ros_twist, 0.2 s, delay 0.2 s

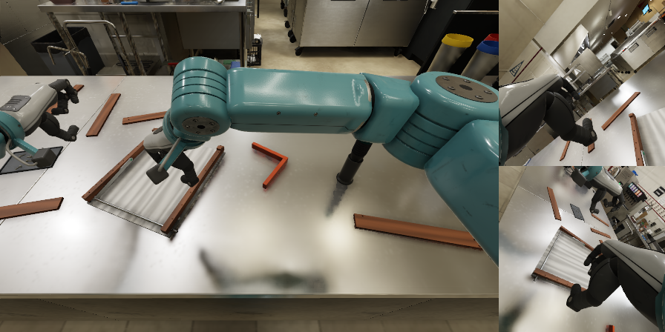R 459 146 171, 0 -1 -100, 59 81 0, 29, tips 16 17 107, 16 78 108, 6 44 74. L 590 381 221, 64 0 -77, -77 0 -64, 30, tips 16 -16 107, 16 -78 108, 6 -44 74. Base. Head 0 48. Camera 191 0 496, 67 0 -74, 0 -100 0

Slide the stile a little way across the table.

right_twist: {linear: {x: -0.021, y: 0.058, z: -0.131}, angular: {x: -0.02, y: 0.01, z: 0.44}}
right_gripper: {position: 0.029}
right_thumb: {thumb_x: 0.000, thumb_y: 0.000, thumb_z: 0.000}
right_index: {index_x: 0.000, index_y: 0.000, index_z: 0.000}
right_middle: {middle_x: 0.000, middle_y: 0.000, middle_z: 0.000}
left_twist: {linear: {x: 0.000, y: 0.000, z: 0.000}, angular: {x: 0.00, y: 0.00, z: 0.00}}
left_gripper: {position: 0.030}
left_thumb: {thumb_x: 0.000, thumb_y: 0.000, thumb_z: 0.000}
left_index: {index_x: 0.000, index_y: 0.000, index_z: 0.000}
left_middle: {middle_x: 0.000, middle_y: 0.000, middle_z: 0.000}
cmd_vel: {linear: {x: 0.000, y: 0.000}, angular: {z: 0.00}}
head: {pan: 0.00, tilt: 0.00}
